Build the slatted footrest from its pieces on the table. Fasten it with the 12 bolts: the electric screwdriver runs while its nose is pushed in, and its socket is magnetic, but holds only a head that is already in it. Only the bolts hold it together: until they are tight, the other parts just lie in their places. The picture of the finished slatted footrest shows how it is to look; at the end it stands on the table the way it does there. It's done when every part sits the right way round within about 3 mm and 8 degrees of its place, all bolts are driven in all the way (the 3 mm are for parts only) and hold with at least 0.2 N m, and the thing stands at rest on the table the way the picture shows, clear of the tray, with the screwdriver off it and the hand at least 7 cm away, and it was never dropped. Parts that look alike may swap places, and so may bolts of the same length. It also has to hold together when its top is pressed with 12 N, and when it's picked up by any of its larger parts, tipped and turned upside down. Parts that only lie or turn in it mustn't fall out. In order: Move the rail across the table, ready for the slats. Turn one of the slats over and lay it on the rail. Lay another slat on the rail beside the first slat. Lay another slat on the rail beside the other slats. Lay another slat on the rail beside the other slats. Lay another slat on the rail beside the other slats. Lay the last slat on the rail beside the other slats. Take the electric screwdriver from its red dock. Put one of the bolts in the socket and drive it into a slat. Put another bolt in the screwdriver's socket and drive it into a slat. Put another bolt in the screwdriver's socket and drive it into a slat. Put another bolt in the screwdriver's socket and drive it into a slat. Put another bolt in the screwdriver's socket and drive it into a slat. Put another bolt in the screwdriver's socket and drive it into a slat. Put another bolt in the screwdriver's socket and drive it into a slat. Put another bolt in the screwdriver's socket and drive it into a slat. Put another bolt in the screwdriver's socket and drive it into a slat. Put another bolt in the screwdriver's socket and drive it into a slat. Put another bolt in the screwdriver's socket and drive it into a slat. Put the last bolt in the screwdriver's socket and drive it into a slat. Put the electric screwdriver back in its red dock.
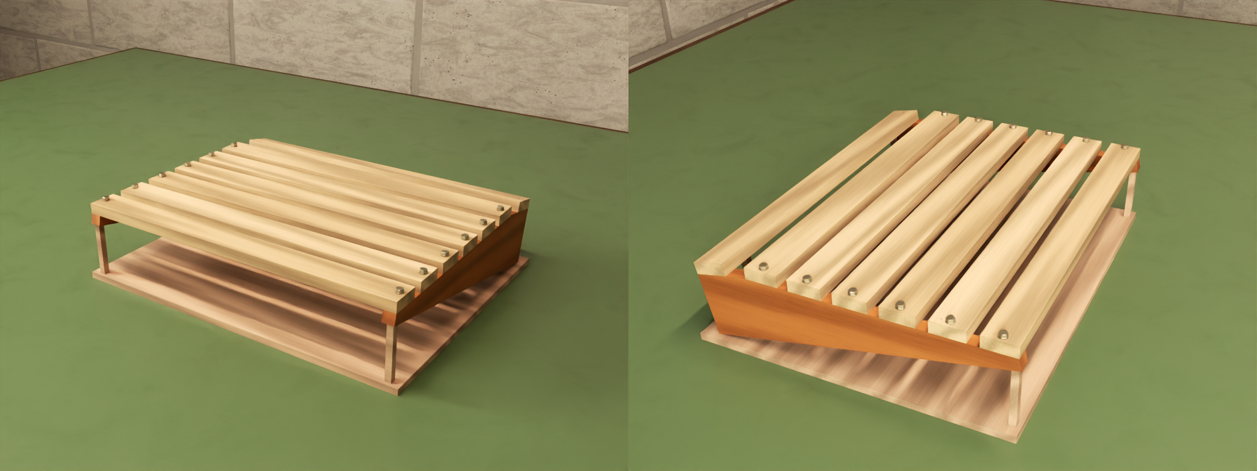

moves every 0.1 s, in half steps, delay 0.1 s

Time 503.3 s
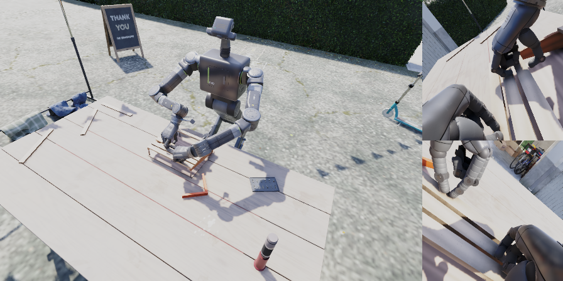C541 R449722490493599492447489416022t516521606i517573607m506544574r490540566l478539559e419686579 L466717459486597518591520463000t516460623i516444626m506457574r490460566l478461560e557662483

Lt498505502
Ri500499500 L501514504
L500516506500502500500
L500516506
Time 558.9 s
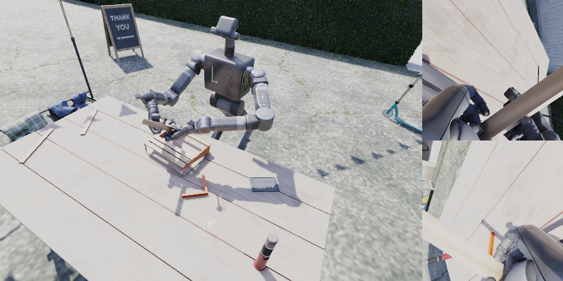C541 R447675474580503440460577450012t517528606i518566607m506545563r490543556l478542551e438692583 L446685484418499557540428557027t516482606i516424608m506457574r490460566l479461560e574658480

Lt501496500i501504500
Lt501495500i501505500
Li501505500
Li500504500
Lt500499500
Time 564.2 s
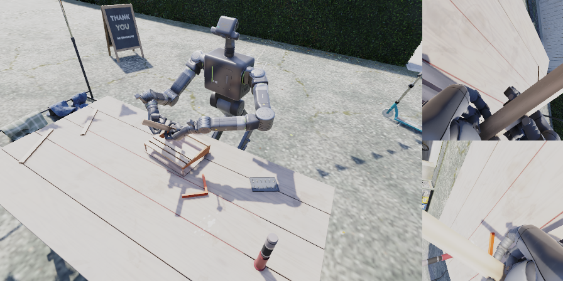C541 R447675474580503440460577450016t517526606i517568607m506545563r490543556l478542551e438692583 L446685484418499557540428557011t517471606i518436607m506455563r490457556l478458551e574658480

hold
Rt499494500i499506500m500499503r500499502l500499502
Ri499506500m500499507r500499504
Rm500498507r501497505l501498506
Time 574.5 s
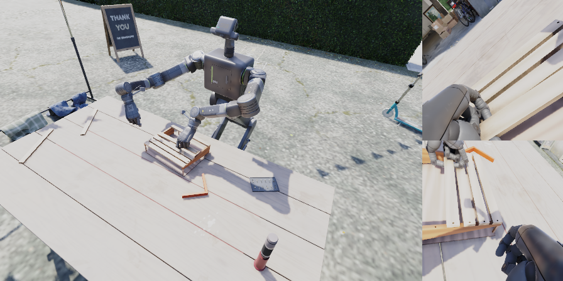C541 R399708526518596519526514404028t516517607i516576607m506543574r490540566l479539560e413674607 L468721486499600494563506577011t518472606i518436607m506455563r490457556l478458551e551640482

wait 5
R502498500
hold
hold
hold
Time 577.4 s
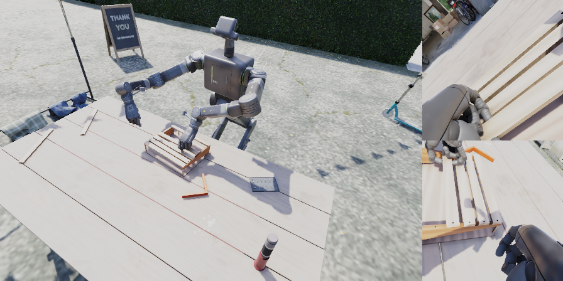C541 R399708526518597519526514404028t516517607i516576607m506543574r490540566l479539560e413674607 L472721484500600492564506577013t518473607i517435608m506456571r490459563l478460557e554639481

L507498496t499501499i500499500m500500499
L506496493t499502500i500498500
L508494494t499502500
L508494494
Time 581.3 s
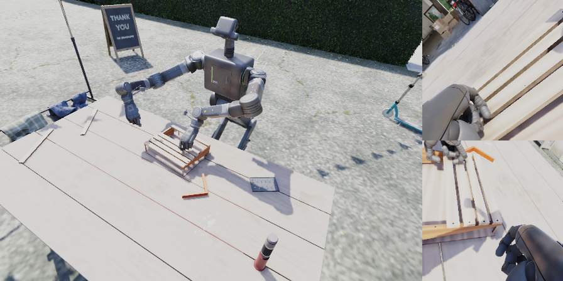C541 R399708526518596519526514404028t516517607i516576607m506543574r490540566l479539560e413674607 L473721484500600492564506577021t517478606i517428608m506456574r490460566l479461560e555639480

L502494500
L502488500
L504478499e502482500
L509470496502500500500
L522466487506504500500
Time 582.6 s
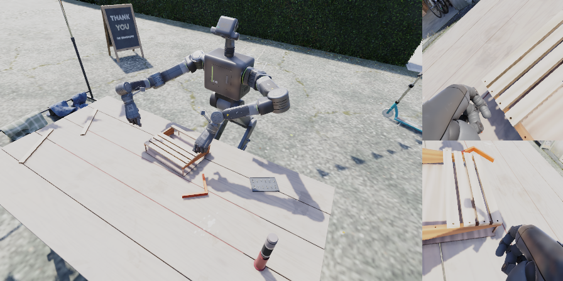C541 R399708526518596519526514404028t516517607i516576607m506543574r490540566l479539560e413674607 L497711470503599515574488566021t517479606i517428608m506456574r490460566l479461560e589630480

L573490456519512499500e558506515
L555496470515510498500
L534488480508508500500
L518496492504504499500
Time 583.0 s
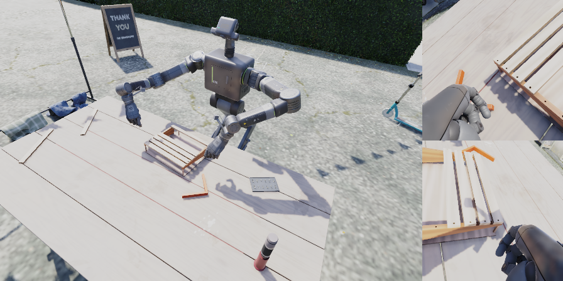C541 R399707526518597519526514404028t516517607i516576607m506543574r490540566l479539560e412674607 L513709461505596529579479557021t517479606i517428608m506456574r490460566l479461560e603632483

hold
hold
hold
L501498502
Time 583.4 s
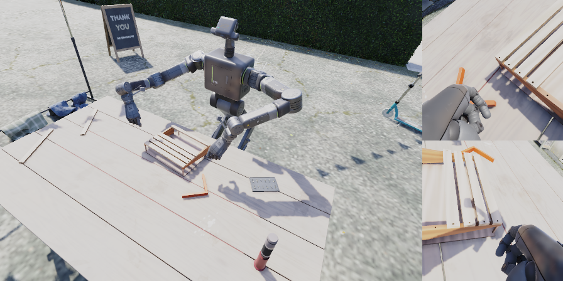C541 R399708526518597519526514404028t516517607i516576607m506543574r490540566l479539560e413674607 L514709461506595530580478556021t517479606i517428608m506456574r490460566l479461560e603632483

hold
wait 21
B501499500
B505493498
B513481496
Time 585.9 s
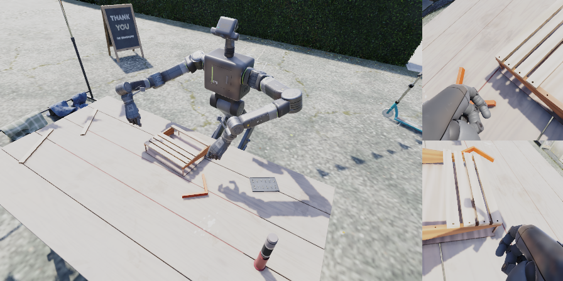C541 R399707526518597519526514404028t516517607i516576607m506543574r490540566l479539560e412674607 L514709461506595530580478556021t517479606i517428608m506456574r490460566l479461560e603632483

B522469493
B529459491
B534453489
B534452489
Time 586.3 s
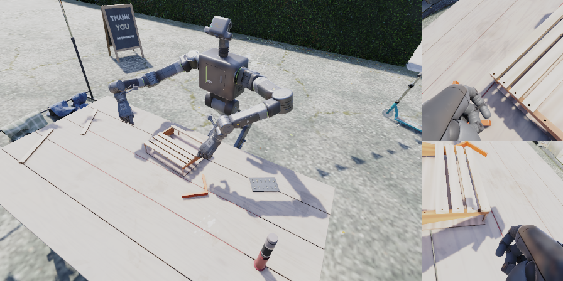C541 R384707529518597519524514404028t516517607i516576607m506543574r490540566l479539560e398674609 L498709462506595530581478555021t517479606i517428608m506456574r490460566l479461560e587632482

B532454489
B528461491
B522470493
B513482496
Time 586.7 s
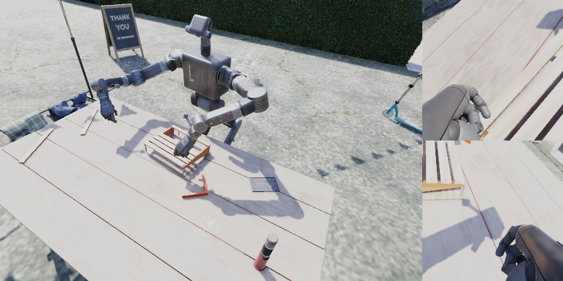C541 R355708535519596518521514403028t516517607i516576607m506543574r490540566l479539560e372674615 L467709464507595529583478552021t517479606i517428608m506456574r490460566l479461560e556632481

hold
hold
hold
hold
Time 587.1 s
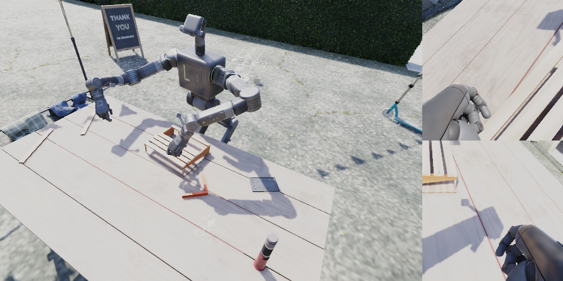C541 R353707535519597518521514403028t516517607i516576607m506543574r490540566l479539560e370674616 L464709464507595529583478551021t517479606i517428608m506456574r490460566l479461560e555632481

hold
hold
hold
hold
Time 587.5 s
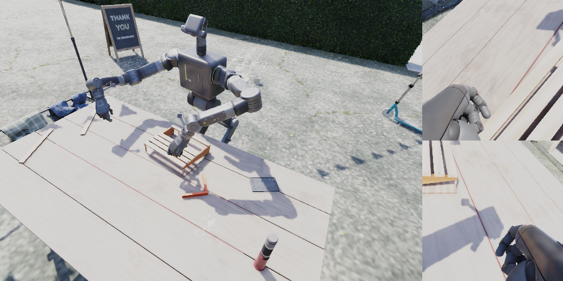C541 R352708535519596518521514403028t516517607i516576607m506543574r490540566l479539560e370674615 L463709464507595529583478551021t517479606i517428608m506456574r490460566l479461560e554632481

hold
hold
hold
hold
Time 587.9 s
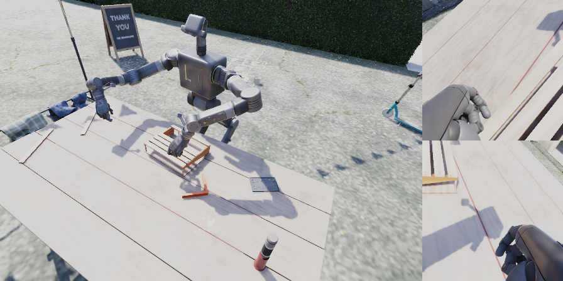C541 R352708535519596518521514403028t516517607i516576607m506543574r490540566l479539560e370674615 L463709464507595529583478551021t517479606i517428608m506456574r490460566l479461560e554632481

hold
R500496502500502500500
R493496504500508502500
R484496506499516504500
R470496511500528506500
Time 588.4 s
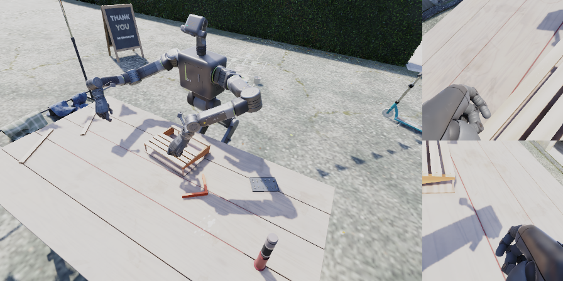C541 R351707536519597517516514402028t516517607i516576607m506543574r490540566l479539560e370674616 L464709464507595529583478551021t517479606i517428608m506456574r490460566l479461560e554632481

R457492514500540508500
R444492519500552510500
R439494522499560512500
R435492521499562512500
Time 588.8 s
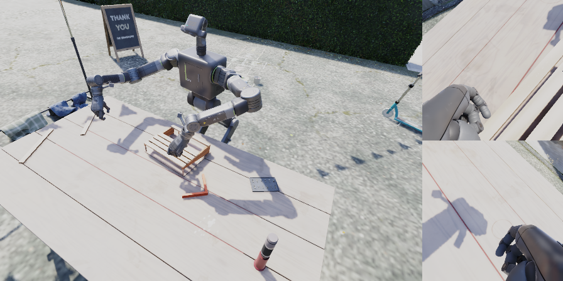C541 R340706539517598511482514403028t516517607i516576607m506543574r490540566l479539560e369674623 L464709464507595529583478551021t517479606i517428608m506456574r490460566l479461560e554632481

R433490520499564514500
R434490518500564515500
R435492519501562513500
R435492519499562512500
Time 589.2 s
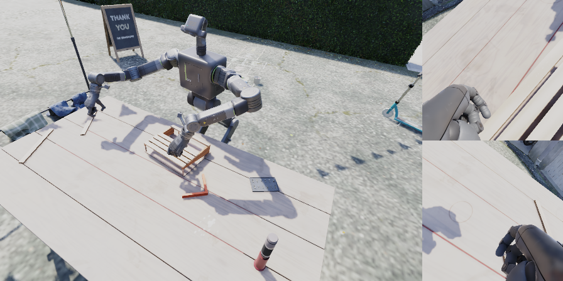C541 R328705542512599505445511417028t516517607i516576607m506543574r490540566l479539560e368673627 L464709464507595529583478551021t517479606i517428608m506456574r490460566l479461560e554632481

R433492522499564514500
R434492523500564515500
R439490520501560513500
R444492517501554513500
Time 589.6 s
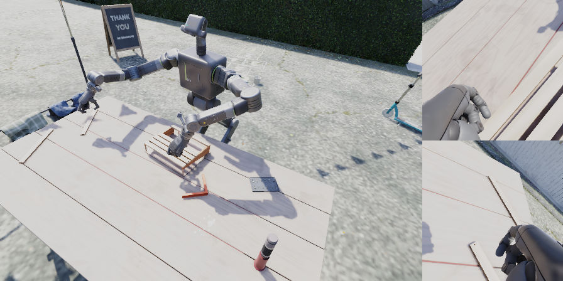C541 R312704547504600501412504453028t516517607i516576607m506543574r490540566l479539560e368672626 L463709464507595529583478551021t517479606i517428608m506456574r490460566l479461560e554632481

R453494513501548511500
R467496510500536508500
R480496507500522506500
R491496504
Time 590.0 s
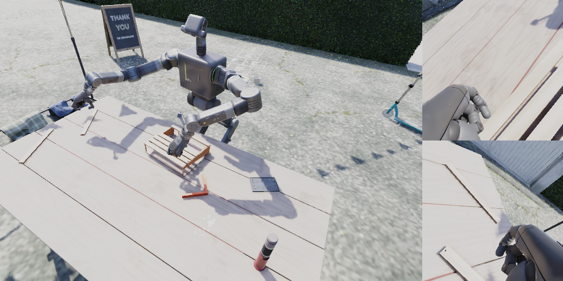C541 R305703549499600500403499476028t516517607i516576607m506543574r490540566l479539560e368672622 L463709464507595529583478551021t517479606i517428608m506456574r490460566l479461560e554632481

hold
R501498502500500500500
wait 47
R499502504500502500500
R497510512
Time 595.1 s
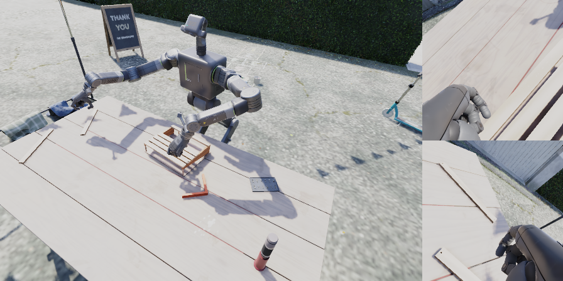C541 R304703549498600501402498478028t516517607i516576607m506543574r490540566l479539560e368672622 L463709464507595529583478551021t517479606i517428608m506456574r490460566l479461560e554632481

R493524521500504500500
R485538533500506500500
R479554542500510500500e503512528
R475564551500512500500
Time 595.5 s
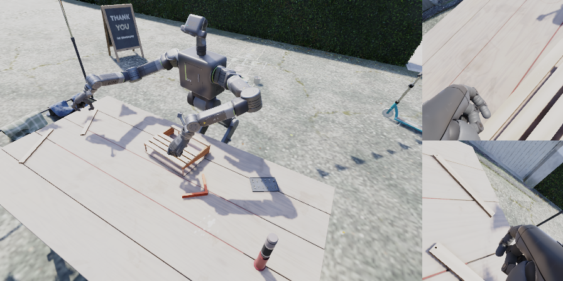C541 R301711555498600501402498482028t516517607i516576607m506543574r490540566l479539560e369674625 L464709464507595529583478551021t517479606i517428608m506456574r490460566l479461560e554632481

R474570555500512500500
R472570553500510500500
R476566546500510502500
R483560535500508502500
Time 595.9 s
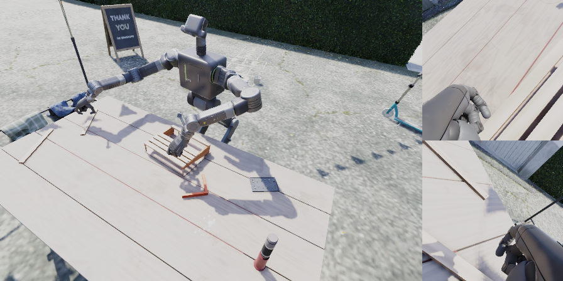C541 R295725565498600501401498490028t516517607i516576607m506543574r490540566l479539560e370677630 L463709464507595529583478551021t517479606i517428608m506456574r490460566l479461560e554632481

R493554521
R498546510
R503540505
R504532501
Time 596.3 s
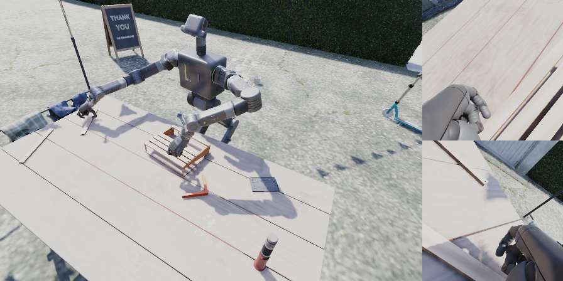C541 R294734568498600501400498492028t516517607i516576607m506543574r490540566l479539560e371680630 L463709464507595529583478551021t517479606i517428608m506456574r490460566l479461560e554632481

R504524501
R502516500
R502508500
hold
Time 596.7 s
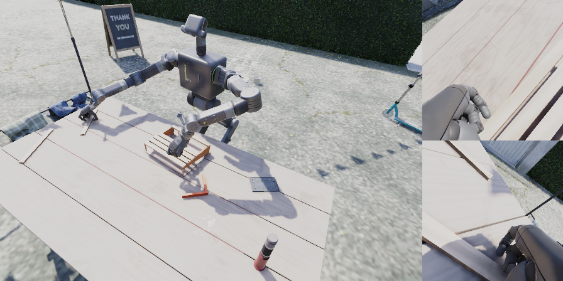C541 R294739568498600501400498491028t516517607i516576607m506543574r490540566l479539560e373682629 L463709464507595529583478551021t517479606i517428608m506456574r490460566l479461560e554632481

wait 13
R501498502
hold
hold
R500498500
hold
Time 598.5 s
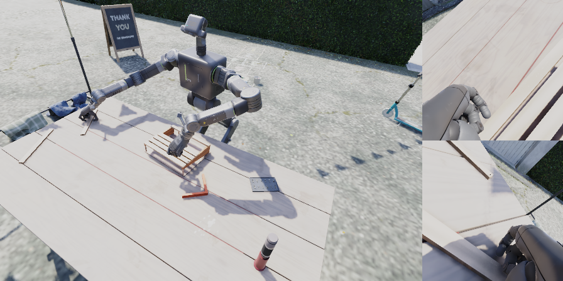C541 R295739568498600501400498491028t516517607i516576607m506543574r490540566l479539560e373682629 L463709464507595529583478551021t517479606i517428608m506456574r490460566l479461560e554632481

R502498500t500501500i500499501
Rt501505500i500495501
hold
Rt500503499i500498499
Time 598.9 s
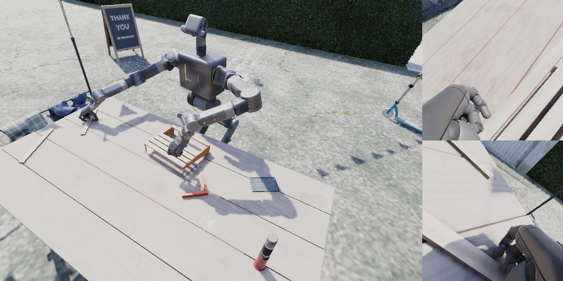C541 R295740568498600501400498491026t516518607i516575608m506543574r490540566l479539560e373682629 L463709464507595529583478551021t517479606i517428608m506456574r490460566l479461560e554632481

Rt500504499i500496498m500500498r500500498l500500498
Rt500506499i501495498m500500497r500500497l501500497
Rm500500497
R502500500t500498501i499502501m500500502r500500502l500500502
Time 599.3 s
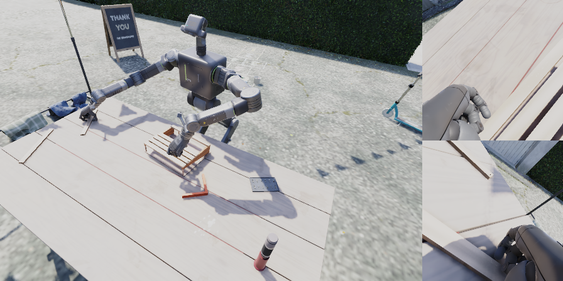C541 R295740568498600501400498491017t516524606i517569606m506543572r490541564l479539558e373682629 L463709464507595529583478551021t517479606i517428608m506456574r490460566l479461560e554632481

Rt501497501i500500502
R502498500i500500501
Rt500502499i500496499m500500499r500500499l500500499
R500498500t500506498i501494498m500500497r500500497l501500497
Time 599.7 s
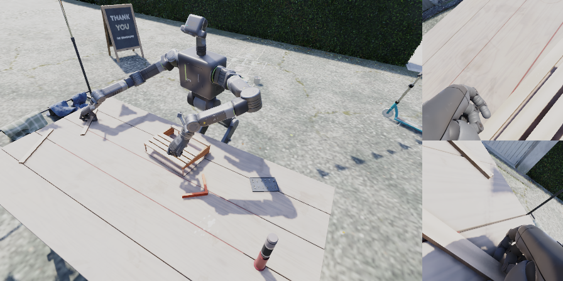C541 R295740568498600501400498491017t517523606i517568608m506543574r490540566l479539560e373682629 L463709464507595529583478551021t517479606i517428608m506456574r490460566l479461560e554632481

hold
R502498500t501505499i501495499m500500497r500500497l501501497
Rm500500497r500500497
R501498502t501505499i501495498m500500497l500500498
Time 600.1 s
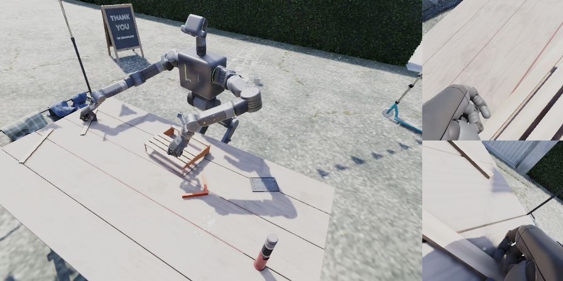C541 R295740568498600501400498491012t517527605i518565607m506543571r490540563l479539557e373682629 L463709464507595529583478551021t517479606i517428608m506456574r490460566l479461560e554632481

Rt501506499i501494498m500500497r500500497l500500498
Ri501493498m500500497l500500498
Rm500500497r500501497l500501498
Rm500500497l500501498
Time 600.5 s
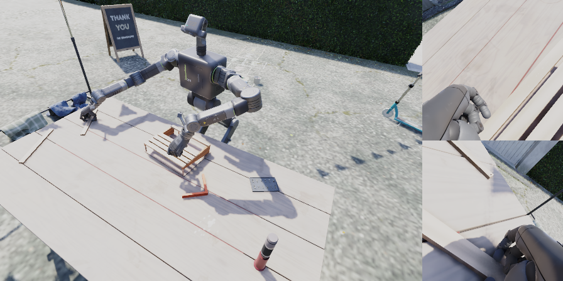C541 R295740568498600501400498491012t517528606i518565607m506543566r490540559l479540554e373682629 L464709464507595529583478551021t517479606i517428608m506456574r490460566l479461560e554632481

Rt500506498m500501498r500501498
Rm500501498l500501499
Rr500501499l500501499
Rm500501499
Rr499501499e532546471
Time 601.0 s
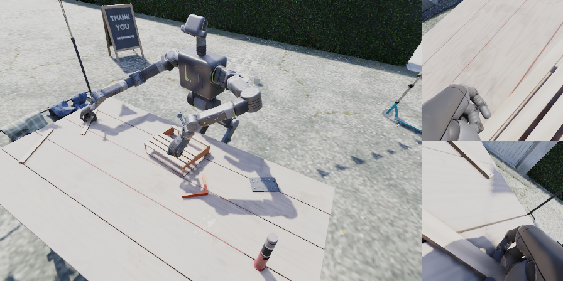C541 R295740568498600501400498491012t517528606i518565608m506544563r490542557l478541551e373682629 L464709464507595529583478551021t517479606i517428608m506456574r490460566l479461560e554632481

Rr499501499
R503504503500502498500
hold
R501498502
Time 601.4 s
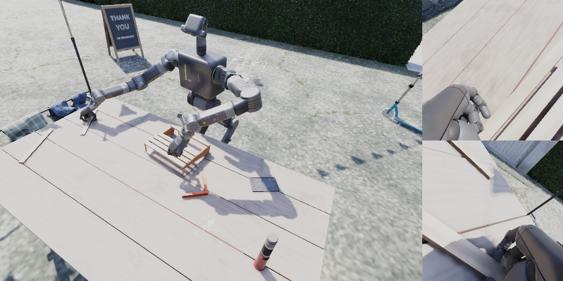C541 R295740567498600501400498492012t517528606i518565608m506545563r490543556l478542551e377688625 L464709464507595529583478551021t517479606i517428608m506456574r490460566l479461560e554632481

R501494502
R503482503
R508464500
R516442496
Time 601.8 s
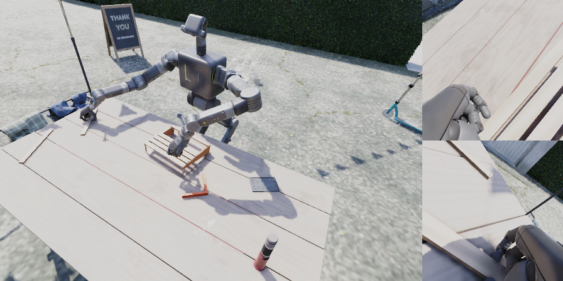C541 R295738568498600501400498492012t517528607i518565608m506545563r490543556l478542551e377688625 L463709464507595529583478551021t517479606i517428608m506456574r490460566l479461560e554632481

R522426493
R527412490
R534404486
R541404485500498500500
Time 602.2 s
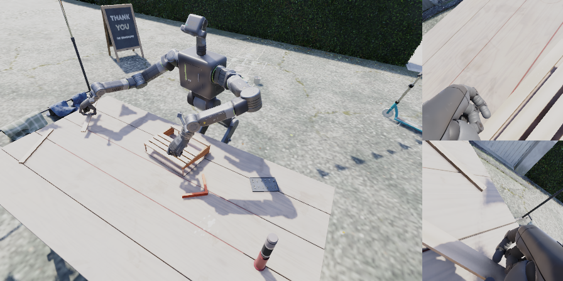C541 R299723566498600501400498492012t517528607i518565608m506545563r490543556l478542551e375686628 L463709464507595529583478551021t517479606i517428608m506456574r490460566l479461560e554632481

R549410484500492500500
R561424480500486500500
R572442475500478498500e495494513
R584458470500472498500
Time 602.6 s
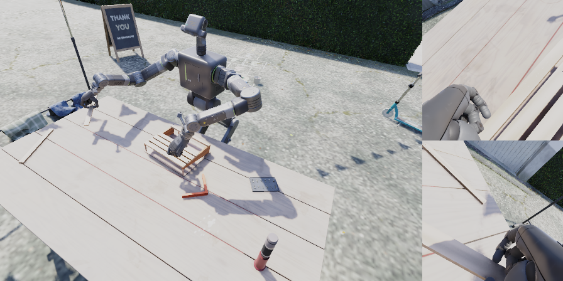C541 R312706561497600501401497484012t517528607i518565608m506545563r490543556l478542551e374684631 L464709464507595529583478551021t517479606i517428608m506456574r490460566l479461560e554632481

R594468464500466498500
R599472459500464498500
R601474457500462498500
R601476459500464498500
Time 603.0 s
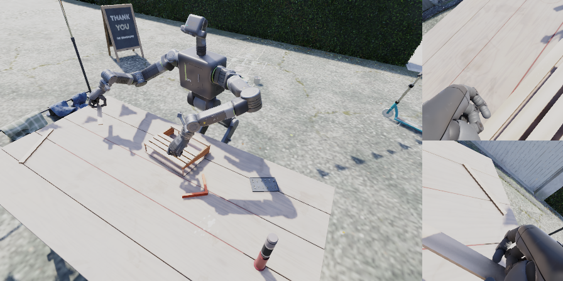C541 R330700553497600501408498461012t517528607i518565608m506545563r490543556l478542551e375685632 L464709464507595529583478551021t517479606i517428608m506456574r490460566l479461560e554632481

R600474461500464498500
R602472462499462498500
R599472461499462498500
R592474463500466500500e501498473
